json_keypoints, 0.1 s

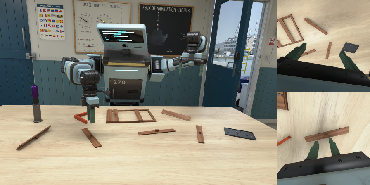R 660 -187 853, -1 0 -100, 89 45 -1, 34. L 454 380 1069, 0 1 -100, 42 91 0, 110. Base. Camera 1498 -50 1194, -97 11 -23, 10 99 4
{"right": {"points": [660.9, -187.6, 973.0, 636.0, -199.6, 853.2, 683.9, -175.3, 852.8]}, "left": {"points": [454.4, 378.9, 1189.2, 482.0, 438.4, 1069.6, 427.0, 320.6, 1068.9]}, "base": [0.0, 0.0, 0.000]}

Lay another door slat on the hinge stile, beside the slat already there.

{"right": {"points": [670.2, -190.3, 963.0, 646.9, -203.0, 842.9, 694.6, -178.3, 843.1]}, "left": {"points": [454.2, 378.7, 1191.7, 482.3, 438.1, 1072.1, 427.1, 320.4, 1071.3]}, "base": [0.2, 0.1, 0.000]}
